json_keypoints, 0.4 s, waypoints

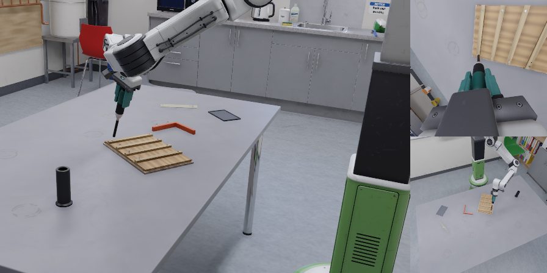R 803 -139 200, 31 -21 -93, -90 25 -35, 31. Base. Camera -12 1332 682, 30 -89 -34, -94 -34 7
{"arm": {"points": [766.1, -114.2, 311.9, 825.9, -145.1, 209.4, 780.2, -132.6, 191.5]}, "base": [0.0, 0.0, 0.000]}

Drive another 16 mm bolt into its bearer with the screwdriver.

{"arm": {"points": [800.3, -138.1, 348.0, 815.5, -145.4, 228.7, 796.2, -140.0, 227.6]}}
